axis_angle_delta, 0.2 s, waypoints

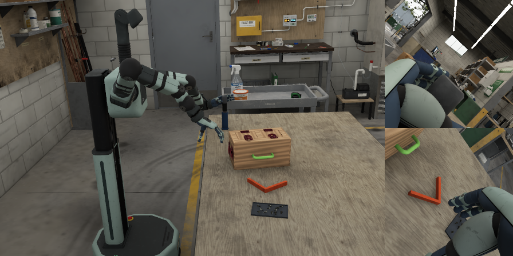R 482 -332 242, 0 0 -100, 100 0 0, 81, tips 13 -10 103, 18 89 104, 3 89 105, -11 90 102. L 575 437 211, 64 -73 23, -72 -68 -15, 81, tips 13 10 103, 18 -89 104, 3 -90 106, -11 -90 103. Base. Camera 528 -1941 892, -7 94 -34, 100 6 -5

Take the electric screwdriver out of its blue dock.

right position: 0.0 0.0 0.0; rotation: 0.95 0.30 0.06 0.2; thumb: 0.0 0.0 0.0
left position: 1.2 -1.2 0.4; rotation: 0.46 0.55 0.69 0.1; thumb: -0.1 -0.1 0.0; index: 0.0 0.0 0.0; middle: 0.0 0.0 0.0
base: 0.0 0.0 0.0
